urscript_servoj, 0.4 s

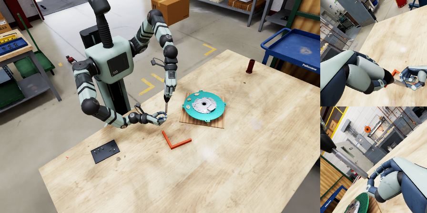R joints 89 24 36 94 -66 31 -4, 580 1 143, 28 95 16, 96 -28 -1, 0, tips 15 32 91, 16 45 92, 6 38 53, -9 36 47. L joints 145 6 30 79 4 -36 -18, 586 11 301, -6 -15 -99, -83 55 -4, 27, tips 13 -19 104, 19 -59 105, 5 -59 105, -8 -36 47. Torso joints 630. Base. Camera 1154 -475 983, -55 42 -72, 66 75 -7
servoj([1.5477, 0.4148, 0.6288, 1.6366, -1.1477, 0.5445, -0.0686]) # right
rq_move(255) # right
set_thumb([0.015, 0.032, 0.091]) # right
set_index([0.016, 0.045, 0.092]) # right
set_middle([0.006, 0.038, 0.053]) # right
set_ring([-0.009, 0.036, 0.047]) # right
servoj([2.5370, 0.1067, 0.5268, 1.3765, 0.0653, -0.6257, -0.3173]) # left
rq_move(169) # left
set_thumb([0.013, -0.019, 0.104]) # left
set_index([0.019, -0.059, 0.105]) # left
set_middle([0.005, -0.059, 0.105]) # left
set_ring([-0.008, -0.036, 0.047]) # left
set_torso([0.630])
set_base([0.000, 0.000, 0.0000])

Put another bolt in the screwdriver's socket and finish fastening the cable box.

servoj([1.5472, 0.4146, 0.6293, 1.6362, -1.1488, 0.5443, -0.0690]) # right
rq_move(230) # right
set_thumb([0.015, 0.025, 0.091]) # right
set_index([0.015, 0.054, 0.092]) # right
set_middle([0.006, 0.038, 0.057]) # right
set_ring([-0.009, 0.035, 0.051]) # right
servoj([2.5350, 0.1061, 0.5272, 1.3712, 0.0649, -0.6311, -0.3162]) # left
rq_move(218) # left
set_thumb([0.016, -0.048, 0.093]) # left
set_index([0.018, -0.043, 0.100]) # left
set_middle([0.005, -0.046, 0.100]) # left
set_base([0.000, 0.000, 0.0003])
